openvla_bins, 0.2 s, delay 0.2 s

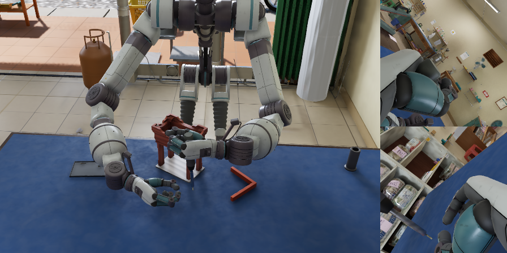R -36 231 1389, 98 2 21, 16 55 -82, 4, tips 24 41 134, 27 75 135, 9 54 93. L -75 30 1317, -81 -35 46, 57 -39 72, 0, tips 47 -79 127, 30 -52 80, 7 -50 80. Base. Camera 1803, 0 -83 -55

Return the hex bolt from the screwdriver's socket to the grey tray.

128 128 128 128 128 128 7 128 128 128 128 128 128 128 128 128 128 128 128 128 128 128 0 128 128 128 128 128 128 128 128 128 128 128 128
